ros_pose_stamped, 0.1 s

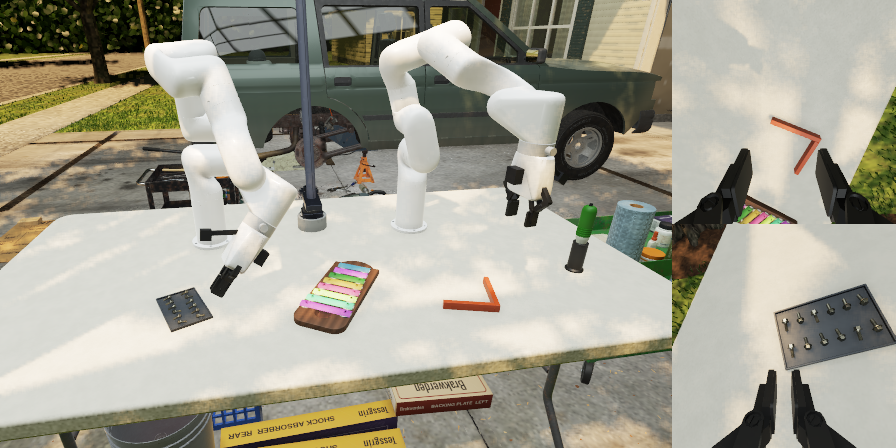R 454 -266 838, 30 -59 -75, -95 -20 -22, 14. L 469 461 970, -1 -1 -100, 99 13 -1, 60. Camera 1308 -144 1360, -90 16 -41, 17 99 0
right_pose: {position: {x: 0.4537, y: -0.2658, z: 0.8382}, orientation: {x: 0.700, y: -0.620, z: 0.329, w: 0.133}}
right_gripper: {position: 0.0137}
left_pose: {position: {x: 0.4695, y: 0.4606, z: 0.9703}, orientation: {x: 0.660, y: 0.752, z: -0.008, w: 0.002}}
left_gripper: {position: 0.0598}

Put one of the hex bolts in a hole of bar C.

right_pose: {position: {x: 0.4538, y: -0.2861, z: 0.8363}, orientation: {x: 0.711, y: -0.579, z: 0.364, w: 0.167}}
left_pose: {position: {x: 0.4587, y: 0.5086, z: 0.9835}, orientation: {x: 0.630, y: 0.777, z: -0.008, w: 0.002}}
